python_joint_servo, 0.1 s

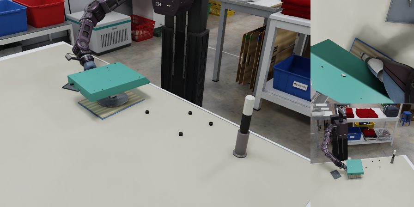R joints 59 31 -84 62 126 -35 111, 597 -28 96, 38 92 0, -7 3 -100, 0, tips 52 82 66, 19 35 48, 4 37 47, -11 37 45, -24 39 45. Torso joints 694. Base. Camera 1421 877 705, -70 -50 -51, -58 81 1
arm.servo_j([1.021, 0.543, -1.469, 1.089, 2.202, -0.617, 1.936])
arm.gripper.move(0.000)
arm.move_thumb(0.052, 0.082, 0.066)
arm.move_index(0.019, 0.035, 0.048)
arm.move_middle(0.004, 0.037, 0.047)
arm.move_ring(-0.011, 0.037, 0.045)
arm.move_little(-0.024, 0.039, 0.045)
torso.move(0.694)
base.move(0.000, 0.000, 0.000)

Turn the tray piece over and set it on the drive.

arm.servo_j([1.013, 0.538, -1.458, 1.074, 2.210, -0.640, 1.908])
arm.move_thumb(0.053, 0.081, 0.067)
arm.move_index(0.019, 0.037, 0.047)
arm.move_middle(0.004, 0.039, 0.045)
arm.move_ring(-0.011, 0.038, 0.044)
